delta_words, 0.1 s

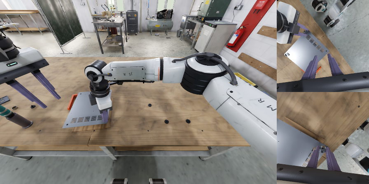R -172 422 240, -15 99 -9, 50 0 -86, 25. L -329 263 220, 0 100 0, -50 0 -87, 38. Base. Head 0 45. Camera 531, 0 71 71, 100 0 0

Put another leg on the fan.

R left 4 down 6 near 2 tipaway 0 close 25 L right 0
